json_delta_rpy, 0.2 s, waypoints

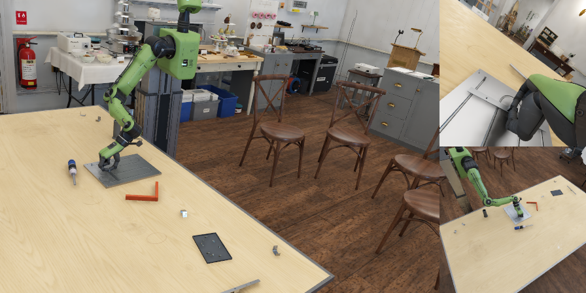R 387 -561 772, 1 -9 -100, -1 -100 9, 0, tips 17 35 106, 19 53 108, 7 45 63, -10 43 56. Base. Camera 1839 -1249 1657, -67 62 -40, 62 77 15

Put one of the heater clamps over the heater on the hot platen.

{"arm": {"position": {"x": 0.2, "y": -0.3, "z": -0.9}, "rotation": {"roll": -0.1, "pitch": 0.0, "yaw": 0.0}, "thumb": {"thumb_x": 0.4, "thumb_y": 6.8, "thumb_z": -3.3}, "index": {"index_x": 0.9, "index_y": -7.0, "index_z": -4.8}, "middle": {"middle_x": 0.0, "middle_y": 0.1, "middle_z": 0.0}, "ring": {"ring_x": 0.0, "ring_y": -0.5, "ring_z": 0.1}}, "base": {"forward": 0.1, "left": 0.0, "turn_left": 0.0}}
